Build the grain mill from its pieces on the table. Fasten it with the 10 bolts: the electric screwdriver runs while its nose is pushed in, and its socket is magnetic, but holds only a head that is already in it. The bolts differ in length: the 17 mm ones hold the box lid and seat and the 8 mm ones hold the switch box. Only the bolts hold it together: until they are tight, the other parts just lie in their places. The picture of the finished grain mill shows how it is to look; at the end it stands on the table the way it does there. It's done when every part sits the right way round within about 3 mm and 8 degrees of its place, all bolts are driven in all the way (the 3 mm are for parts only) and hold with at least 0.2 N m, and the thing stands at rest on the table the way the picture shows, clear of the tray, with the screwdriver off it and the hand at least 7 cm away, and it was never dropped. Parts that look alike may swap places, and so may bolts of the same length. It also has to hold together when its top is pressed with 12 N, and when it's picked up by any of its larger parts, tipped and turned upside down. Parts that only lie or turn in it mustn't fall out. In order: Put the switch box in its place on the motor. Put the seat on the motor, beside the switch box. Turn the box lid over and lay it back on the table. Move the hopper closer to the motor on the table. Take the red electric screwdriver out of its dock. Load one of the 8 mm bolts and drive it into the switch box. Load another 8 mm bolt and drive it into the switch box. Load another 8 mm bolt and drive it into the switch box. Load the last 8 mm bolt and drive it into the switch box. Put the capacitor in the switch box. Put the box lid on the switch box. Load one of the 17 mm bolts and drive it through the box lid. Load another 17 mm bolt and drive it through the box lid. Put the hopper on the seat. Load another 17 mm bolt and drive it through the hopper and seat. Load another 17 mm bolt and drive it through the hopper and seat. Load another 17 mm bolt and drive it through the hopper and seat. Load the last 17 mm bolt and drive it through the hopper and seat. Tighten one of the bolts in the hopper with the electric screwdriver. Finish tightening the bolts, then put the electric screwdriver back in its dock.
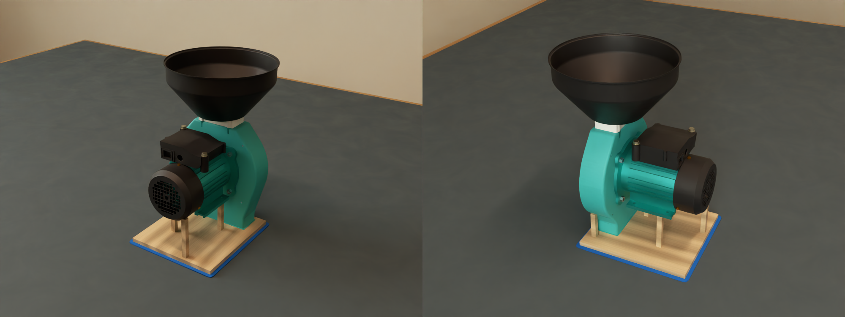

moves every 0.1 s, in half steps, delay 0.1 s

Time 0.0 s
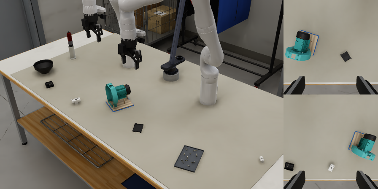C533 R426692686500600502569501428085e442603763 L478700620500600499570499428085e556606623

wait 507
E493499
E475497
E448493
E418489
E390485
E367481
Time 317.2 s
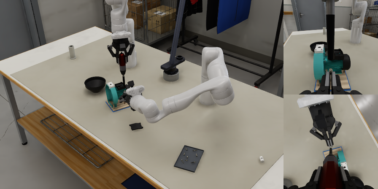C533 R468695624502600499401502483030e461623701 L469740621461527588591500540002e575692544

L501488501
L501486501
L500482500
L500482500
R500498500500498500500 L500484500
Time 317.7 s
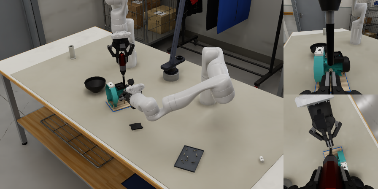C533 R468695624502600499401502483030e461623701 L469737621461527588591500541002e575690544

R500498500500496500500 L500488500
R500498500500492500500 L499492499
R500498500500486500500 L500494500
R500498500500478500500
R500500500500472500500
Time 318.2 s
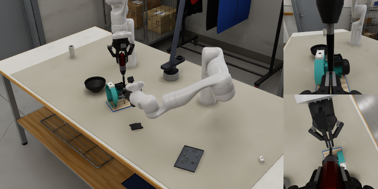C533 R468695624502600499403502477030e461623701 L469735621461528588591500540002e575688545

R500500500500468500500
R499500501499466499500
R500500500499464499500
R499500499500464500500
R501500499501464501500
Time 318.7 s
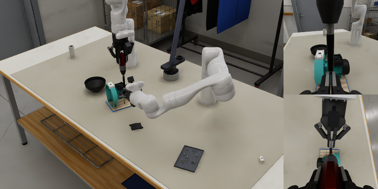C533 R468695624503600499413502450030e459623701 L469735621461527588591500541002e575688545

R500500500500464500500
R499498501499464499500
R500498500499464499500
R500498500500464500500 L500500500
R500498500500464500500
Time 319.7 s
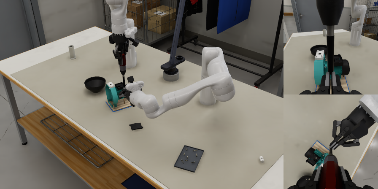C533 R468695623502600501462502408030e456624700 L469734621461527588591500540002e575688545

R500498500500480500500 L500498500
L500496500
hold
R500500500500504500500 L500496500
R500500500500508500500
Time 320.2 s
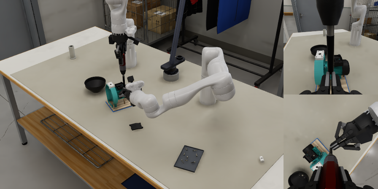C533 R468694623502600501476502403030e455624700 L469734621461528588591500541002e575687545

hold
hold
hold
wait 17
L500500500503500500507
hold
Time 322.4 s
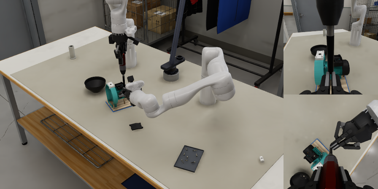C533 R468694623502600501472502404030e456624700 L469734621461528588591500540002e575687545

L500500500500500500514
L500498500500500500503
hold
L500502500500500500500
hold
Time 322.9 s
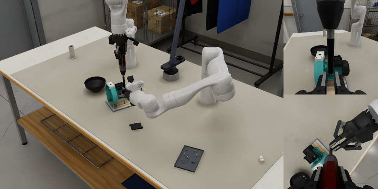C533 R468695623502600501472502404030e456624700 L469734621461527588591500540009e575688545

hold
L500500500500500500503
L501498496
L505498489
R500494500 L512496476497500500500
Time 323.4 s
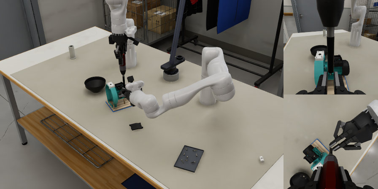C533 R468695623502600501472502404030e456624700 L469734621461527588592500540011e575688545

R501490501 L519498466494500500500
R500486508 L530500451489500500500
R497488520 L540508441482502499500
R489490537 L550514431473504499500
R485494553 L556520428467506499504
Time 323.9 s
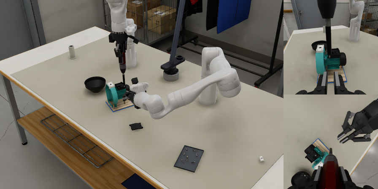C533 R467693625502600501472502404030e455623702 L475734611461534586592503540011e582682545

R483502572e493450576 L561524423463508498500
R481512588 L563526421462510496500
R479520588 L563528421462510496500e529450519
R481524579 L563530421460510498500
R487526562 L564532423459512496500
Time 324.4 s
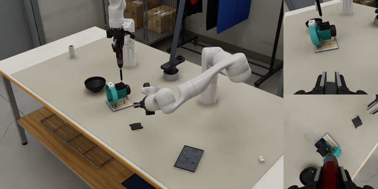C533 R463695644502600501472501404030e453611722 L491740591467560573594513531015e591668550

R488526547 L564530426460514495500
R493524530 L565530424462514493503
R496522516 L565528421460514492500
R500516506 L568528421460514492500
L570530423462514491496
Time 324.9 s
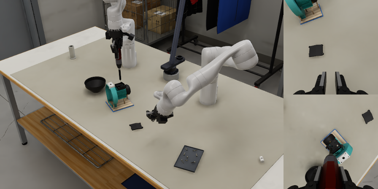C533 R460703655502600501472502404030e453607731 L508748571477583551597518515019e597657556

L571530421462514491500
L568528421463516489500
L567524420463516489500
L565524424464516488500e512474520
L563522430467514488500
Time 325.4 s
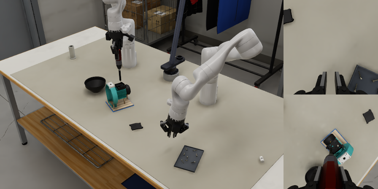C533 R460703655502600501472502404030e453607731 L526756550489597523599512496015e601648561

L554522438472514489500
L542518448476512490504
L533514463482508493500
L519506477489504495500
L508502491494502497496
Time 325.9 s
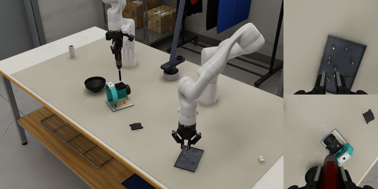C533 R460703655502600501472502404030e453607731 L539761535499600501599501484019e602644564

hold
L499500501
hold
hold
hold
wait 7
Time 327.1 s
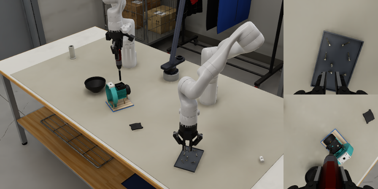C533 R460703655502600501472502404030e453607731 L540762534500600499598500483015e602643565

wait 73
R500502500
R500506500
R500510500
R501514499
R501516499
R500518500
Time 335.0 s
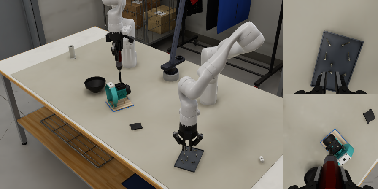C533 R460706655502600501472502404030e453607731 L540762534500600499598500483015e602643565

R500514500
R500512500
R500508500
R500506500
R500504500
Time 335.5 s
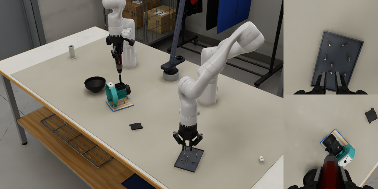C533 R460710655502600501472502404030e452608729 L540762534500600499598500483015e602643565

hold
hold
hold
hold
hold
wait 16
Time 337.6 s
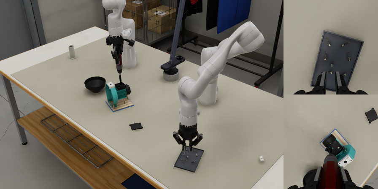C533 R461710655502600501472502404030e452608729 L540762534500600499598500483015e602643565

hold
hold
hold
hold
hold
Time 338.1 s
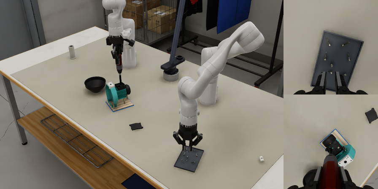C533 R461710655502600501472502404030e452608729 L540762534500600499598500483015e602643565

hold
hold
hold
hold
hold
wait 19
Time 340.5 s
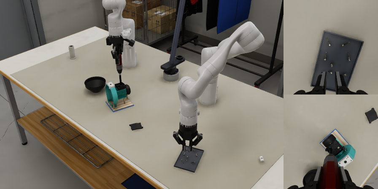C533 R461710655502600501472502404030e452608729 L540762534500600499598500483015e602643565

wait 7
R500500500
hold
R500504500
R500506500
R500508500
R500512500
R500512500
R500512500
R500512500
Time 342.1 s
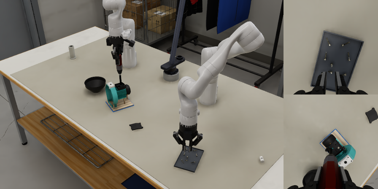C533 R461711655502600502472502404030e452608729 L540762534500600499598500483015e602643565

hold
hold
hold
hold
Re489502497
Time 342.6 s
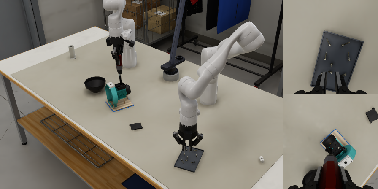C533 R461711655502600502472502404030e452608729 L540762534500600499598500483015e602643565

hold
hold
L500502500
L500506500
L501512501500498500503
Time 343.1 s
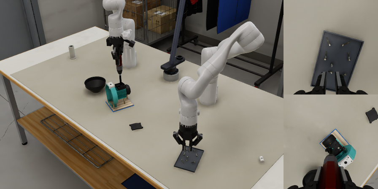C533 R461711655502600502472502404030e451608729 L540762534500600499599500483015e602643565

L501518501500496500503
L503524500500496500496
L503530500500496500500
L503530500500496500492
L501528501
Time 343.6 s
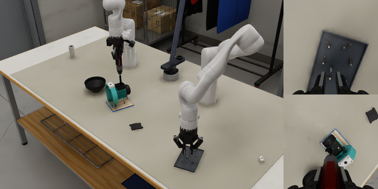C533 R461711655502600502472502404030e451608729 L540768534500600499599500486011e601645563

L501522501500498500500
L500518500
L500512500
L500510500
L500506500500500500496
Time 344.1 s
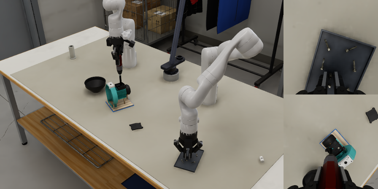C533 R461712655502600502472502404030e451608729 L541773534500600499599500487010e600648561

hold
hold
hold
hold
hold
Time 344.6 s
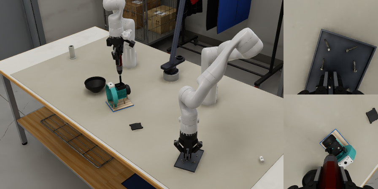C533 R461712655502600501473502404030e451608729 L541773534500600499599500487006e600648561

L500504500500500500497
L500504500500500500504
hold
hold
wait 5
Le459462519
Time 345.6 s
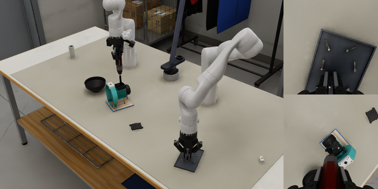C533 R461712655502600501472502404030e451608729 L540773534500600499599499487006e600648561

hold
hold
L501504501
hold
hold
hold
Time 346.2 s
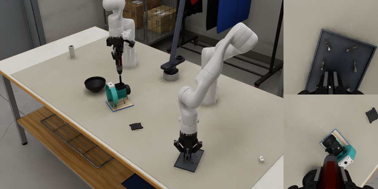C533 R461712655502600501472502404030e451608729 L540773534500600499599500487006e595643564

hold
L501500501
L501496501
L504490504
L509484506
L513486507
L514492508
